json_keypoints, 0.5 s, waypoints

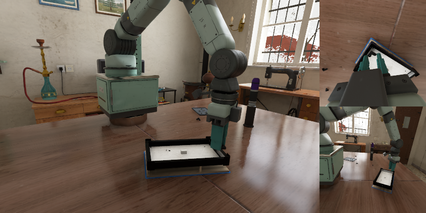R 517 65 79, -1 0 -100, 32 -95 0, 25. Camera 793 -322 307, -81 53 -27, 54 84 2
{"arm": {"points": [518.2, 64.6, 199.1, 510.3, 86.1, 79.2, 524.6, 43.2, 79.1]}}

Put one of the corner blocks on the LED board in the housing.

{"arm": {"points": [528.3, 63.6, 189.1, 520.8, 83.4, 69.1, 534.6, 43.6, 69.1]}}
